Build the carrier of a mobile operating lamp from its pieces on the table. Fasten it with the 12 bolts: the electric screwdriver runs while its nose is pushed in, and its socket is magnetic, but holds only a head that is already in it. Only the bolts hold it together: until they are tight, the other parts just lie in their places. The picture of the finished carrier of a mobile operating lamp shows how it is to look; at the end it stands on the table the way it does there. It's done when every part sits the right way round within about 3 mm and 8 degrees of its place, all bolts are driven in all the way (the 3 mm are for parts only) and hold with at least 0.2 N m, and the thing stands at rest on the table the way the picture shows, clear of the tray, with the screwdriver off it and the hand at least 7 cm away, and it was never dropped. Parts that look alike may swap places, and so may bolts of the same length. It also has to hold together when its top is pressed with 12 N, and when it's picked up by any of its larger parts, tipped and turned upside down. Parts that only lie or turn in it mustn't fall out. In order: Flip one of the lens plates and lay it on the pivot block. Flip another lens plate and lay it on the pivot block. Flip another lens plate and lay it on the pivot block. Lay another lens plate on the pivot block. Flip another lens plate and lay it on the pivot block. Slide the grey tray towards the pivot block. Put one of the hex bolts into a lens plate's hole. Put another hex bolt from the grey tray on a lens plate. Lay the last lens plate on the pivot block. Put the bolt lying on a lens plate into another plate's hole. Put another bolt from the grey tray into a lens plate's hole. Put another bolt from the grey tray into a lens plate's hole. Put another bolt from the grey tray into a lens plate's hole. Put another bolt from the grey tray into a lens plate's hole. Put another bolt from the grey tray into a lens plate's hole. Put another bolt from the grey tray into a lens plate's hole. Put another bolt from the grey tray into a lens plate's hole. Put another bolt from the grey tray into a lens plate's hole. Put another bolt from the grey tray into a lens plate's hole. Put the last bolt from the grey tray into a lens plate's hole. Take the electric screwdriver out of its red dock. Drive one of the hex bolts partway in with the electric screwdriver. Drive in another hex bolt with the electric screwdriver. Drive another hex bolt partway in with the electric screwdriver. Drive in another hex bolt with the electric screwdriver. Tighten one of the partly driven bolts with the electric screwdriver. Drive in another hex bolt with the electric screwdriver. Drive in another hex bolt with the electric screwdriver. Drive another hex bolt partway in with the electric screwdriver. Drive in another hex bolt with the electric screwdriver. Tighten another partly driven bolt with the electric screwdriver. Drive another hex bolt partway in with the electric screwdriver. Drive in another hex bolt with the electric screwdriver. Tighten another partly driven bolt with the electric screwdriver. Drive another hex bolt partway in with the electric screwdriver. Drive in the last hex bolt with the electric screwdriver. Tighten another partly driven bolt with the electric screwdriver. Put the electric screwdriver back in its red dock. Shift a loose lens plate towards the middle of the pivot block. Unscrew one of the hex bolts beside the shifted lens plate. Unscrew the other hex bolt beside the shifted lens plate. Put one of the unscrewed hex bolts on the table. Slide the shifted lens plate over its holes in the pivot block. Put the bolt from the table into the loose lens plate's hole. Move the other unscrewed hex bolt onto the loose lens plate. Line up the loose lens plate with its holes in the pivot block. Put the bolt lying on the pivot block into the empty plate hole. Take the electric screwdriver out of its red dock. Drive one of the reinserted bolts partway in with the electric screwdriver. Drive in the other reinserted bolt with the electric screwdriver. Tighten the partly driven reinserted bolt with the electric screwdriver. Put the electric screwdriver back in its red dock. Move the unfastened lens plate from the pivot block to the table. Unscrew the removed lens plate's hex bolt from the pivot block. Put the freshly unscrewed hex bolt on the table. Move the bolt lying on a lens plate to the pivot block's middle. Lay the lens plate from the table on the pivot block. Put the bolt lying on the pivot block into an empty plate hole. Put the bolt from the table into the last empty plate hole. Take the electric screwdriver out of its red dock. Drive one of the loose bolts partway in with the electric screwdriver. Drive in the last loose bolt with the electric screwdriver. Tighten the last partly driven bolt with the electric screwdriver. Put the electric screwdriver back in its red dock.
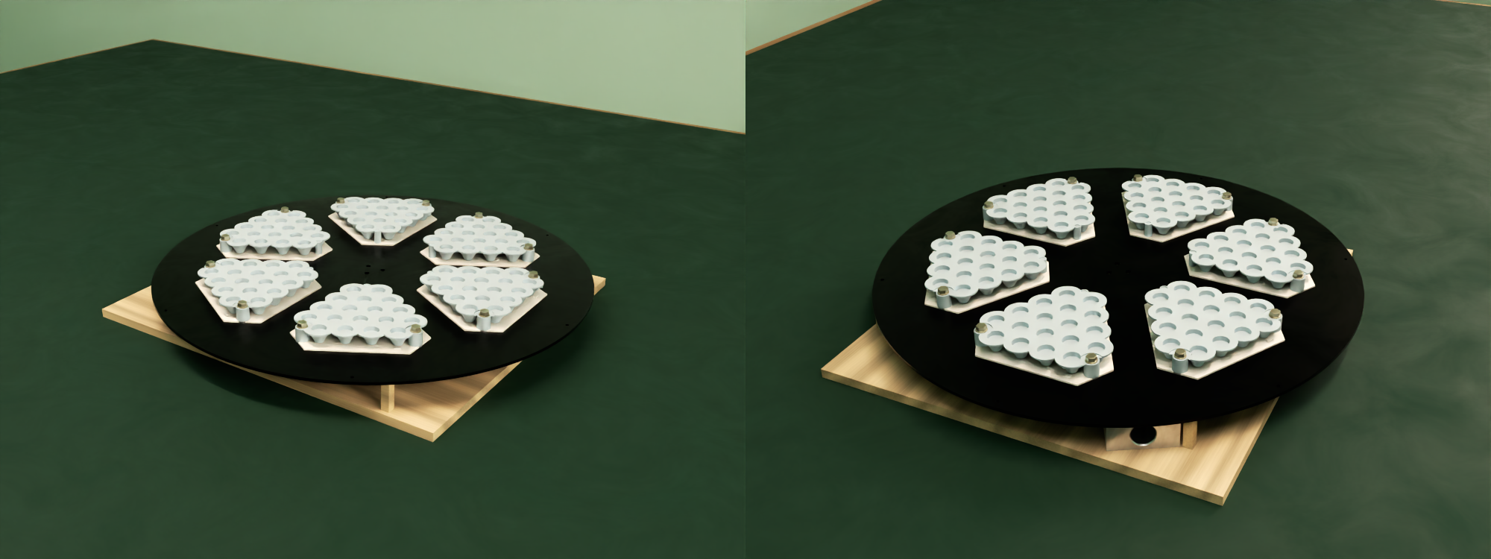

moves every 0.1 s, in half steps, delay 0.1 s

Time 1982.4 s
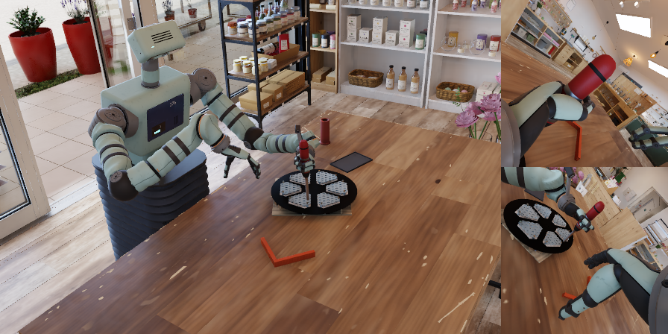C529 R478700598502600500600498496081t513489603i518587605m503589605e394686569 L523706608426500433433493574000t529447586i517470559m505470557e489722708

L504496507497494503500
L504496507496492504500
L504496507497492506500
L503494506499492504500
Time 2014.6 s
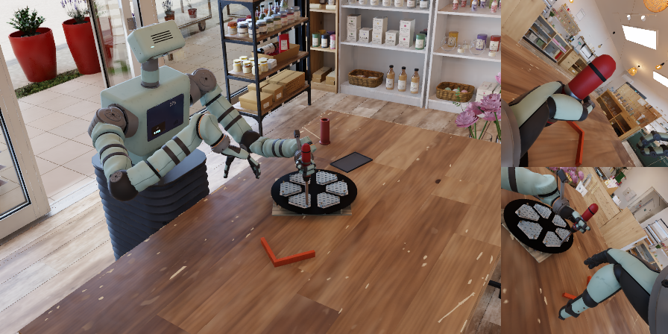C529 R478700598502600500600498496081t513489603i518587605m503589605e394686569 L524709609432494427427491568000t529447587i517470559m505470557e485726709

L483470514500506500500
L473474527500510500500
L457482539500514500500
L449490545500518500500
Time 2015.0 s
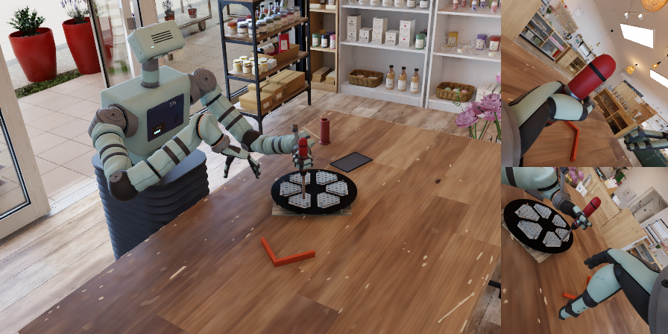C529 R478700598502600500600498496081t513489603i518587605m503589605e394686569 L519704612429494430431491572000t529447587i517470559m505470557e486728714

L449496542499518499500
L460502534499516499500
L477504520
L490502510500506500500
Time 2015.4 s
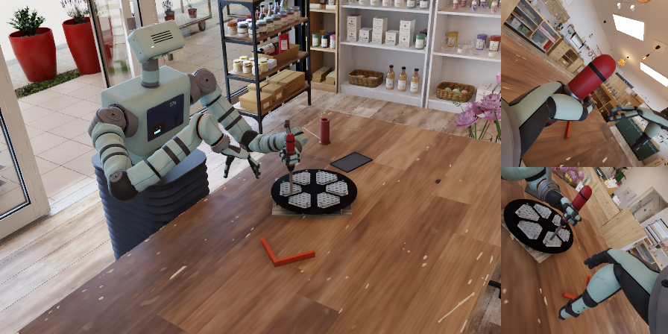C529 R478700599502600500600498495081t513489603i518587605m503589605e394686569 L510704620421493438439491579000t529447587i517470559m505470557e484731720

hold
Lm500492492
hold
hold
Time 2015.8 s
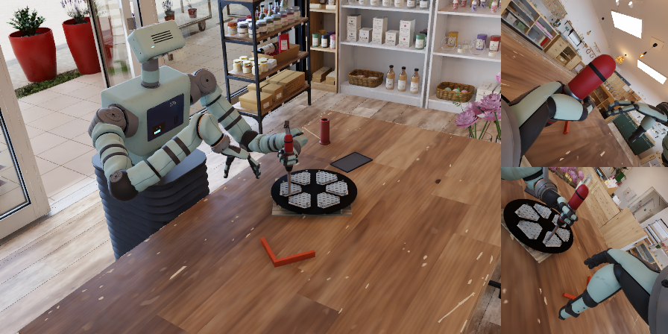C529 R478700598502600500600498496081t513489603i518587605m503589605e394686569 L509705621420493440441491580000t529447587i517470559m505470557e484731721

L497496500501500499500
hold
Lm500492491
hold
Li501491489
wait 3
